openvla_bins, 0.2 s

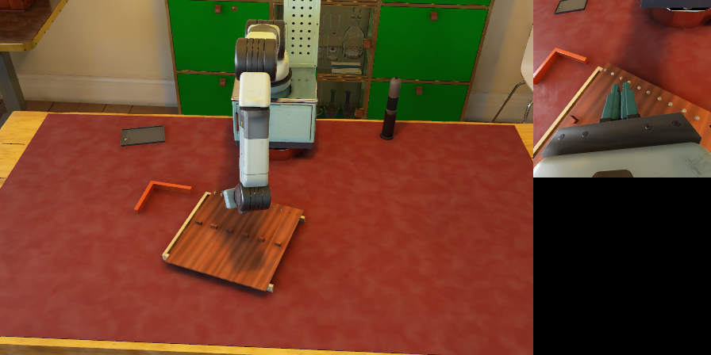R -89 51 1579, -26 2 97, 94 -21 25, 6. Camera 1129, -1 -77 -64

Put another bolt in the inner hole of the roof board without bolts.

146 129 125 144 83 103 1
